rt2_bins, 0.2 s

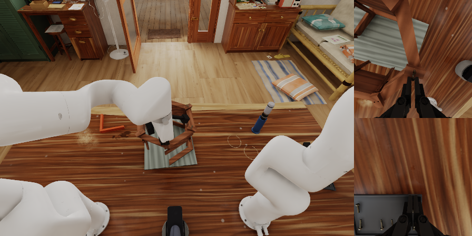R 276 -671 31, 4 20 -98, 98 -21 0, 2. L 293 37 222, 0 0 -100, -93 -38 0, 6. Camera -83 -3 804, 64 -2 -77, -4 -100 0

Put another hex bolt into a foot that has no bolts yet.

0 128 129 142 127 134 123 255 128 128 125 128 128 128 255
